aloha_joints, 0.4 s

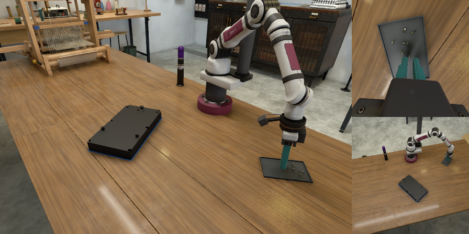R joints -67 49 89 -6 45 -64, 172 437 34, -4 8 -100, 91 41 0, 11. Camera 803 615 538, -57 -64 -52, -75 66 1
[-1.161, 0.856, 1.553, -0.097, 0.786, -1.123, 0.13]

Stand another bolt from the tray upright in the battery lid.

[-1.160, 0.891, 1.555, -0.079, 0.744, -1.138, 0.13]
